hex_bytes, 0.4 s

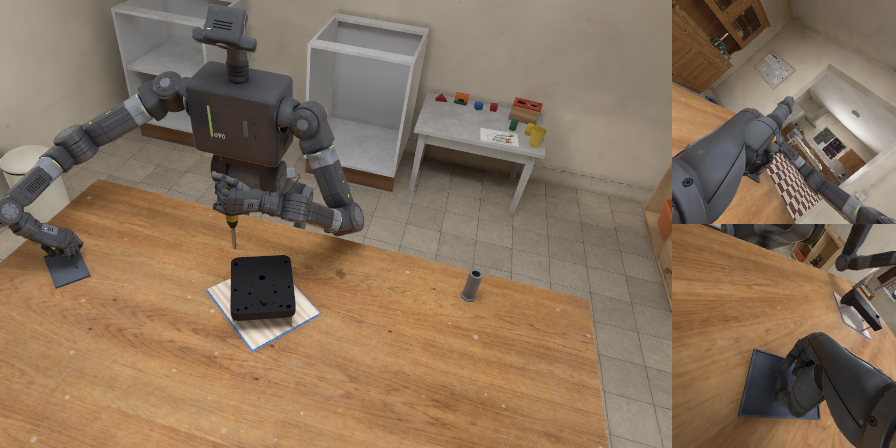R -727 1105 1091, 0 100 0, 95 0 31, 4, tips 18 34 107, 18 61 108, 6 43 74, -10 41 66, -21 39 59. L -261 777 1066, -82 -11 57, 54 19 82, 0, tips 67 -94 79, 21 -34 67, 6 -30 60, -11 -26 55, -29 -43 71. Base. Camera 1126, 5 65 76, 100 -7 0

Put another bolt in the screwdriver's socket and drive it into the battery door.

81481B87F800800800F6D800800800800800800800800800800800800800800800800800800800800800FE8800800800800800800800800800800800800800800800800800800
